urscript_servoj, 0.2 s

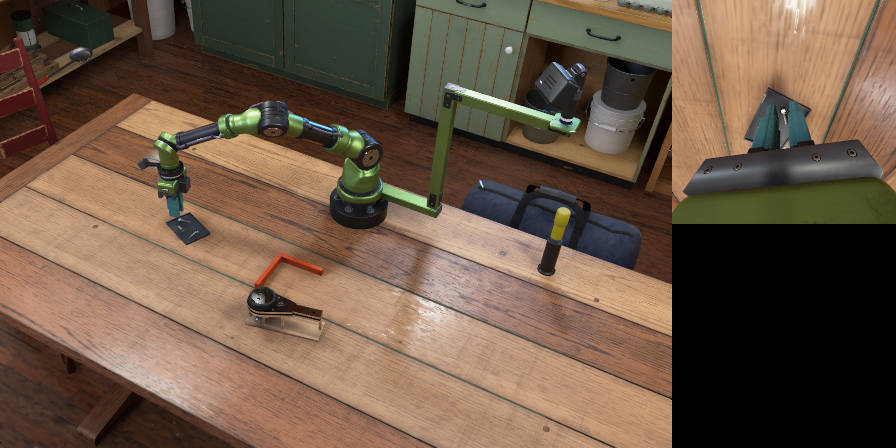R joints 30 54 -40 77 15 74 158, 311 -417 43, 1 0 -100, -96 -29 0, 17. Camera 1486 705 1348, -67 -35 -65, -49 87 3
servoj([0.5164, 0.9339, -0.7032, 1.3362, 0.2668, 1.2873, 2.7548])
rq_move(209)

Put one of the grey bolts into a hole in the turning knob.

servoj([0.5201, 0.9544, -0.6906, 1.3367, 0.2845, 1.2602, 2.7459])
